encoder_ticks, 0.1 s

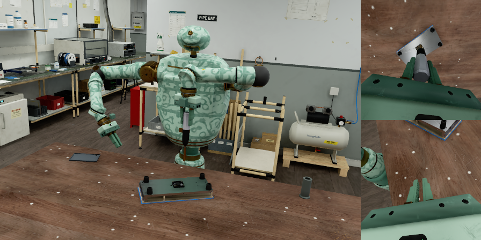R joints -4 86 -28 118 126 -46 112, 314 -303 882, 10 64 -76, 99 -15 1, 10. L joints 111 28 -96 109 136 -105 97, 414 81 1088, 0 0 -100, 28 96 0, 29. Torso joints 355. Base. Camera 1757 454 1515, -92 -27 -29, -30 95 5
2006,3032,1731,3390,3486,1530,3326,10,3315,2362,953,3292,3597,857,3153,29,355,0,0,2048

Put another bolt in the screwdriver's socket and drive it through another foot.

1979,3137,1716,3423,3348,1555,3441,10,3330,2456,922,3322,3589,866,3245,19,351,0,0,2048
